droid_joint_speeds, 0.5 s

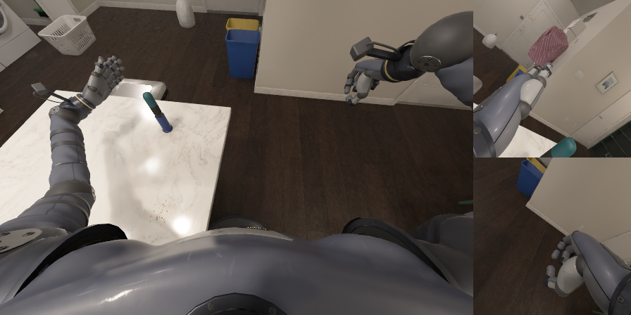R joints 70 76 -55 128 63 -87 59, 471 -329 275, 0 -1 -100, 98 -21 0, 6, tips 18 32 106, 18 62 108, 6 44 74, -10 41 66, -21 39 60. L joints 30 36 8 56 121 -67 -5, 635 394 228, 20 -98 2, -97 -20 -16, 30, tips 55 -104 75, 27 -143 97, 5 -153 102, -18 -145 98, -40 -123 85. Torso joints 667. Base. Camera 114 -2 599, 47 -1 -89, -2 -100 0

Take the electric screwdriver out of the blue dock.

[0.00, 0.00, 0.00, 0.00, 0.00, 0.00, 0.00, 0.93, 0.000, 0.000, 0.000, 0.000, 0.000, 0.000, 0.000, 0.000, 0.000, 0.000, 0.000, 0.000, 0.000, 0.000, 0.000, -0.39, -0.22, 0.13, 0.36, 0.04, 0.40, 0.02, 0.69, 0.000, 0.000, 0.000, 0.000, 0.000, 0.000, 0.000, 0.000, 0.000, 0.000, 0.000, 0.000, 0.000, 0.000, 0.000, -0.001, 0.000, 0.000, 0.000]
